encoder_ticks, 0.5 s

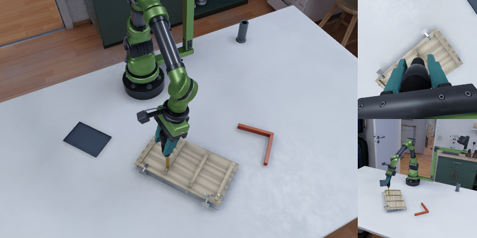R joints 3 17 -1 98 -39 76 -114, 411 -91 193, 1 -28 -96, -100 -9 1, 39. Camera 854 -260 967, -53 26 -81, 45 90 0
2083,2239,2031,3157,1607,2917,749,39

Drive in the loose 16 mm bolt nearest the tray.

2092,2246,2028,3123,1602,2943,719,0
